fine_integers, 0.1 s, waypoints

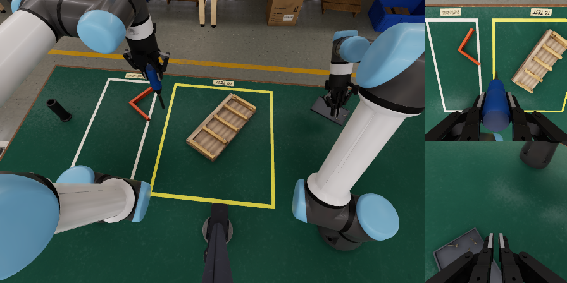R 505 -437 77, -60 -16 -78, -41 90 14, 8. L 409 251 311, 1 0 -100, 0 -100 0, 35. Camera -96 7 845, 47 5 -88, 11 -99 0
50509,-43686,7651,5858,-23973,105,800,40871,25086,31099,-31409,-24,-87,3478

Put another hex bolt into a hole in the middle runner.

51087,-47272,7290,3349,-23928,744,900,40933,25030,31162,-31370,-23,-14,1991
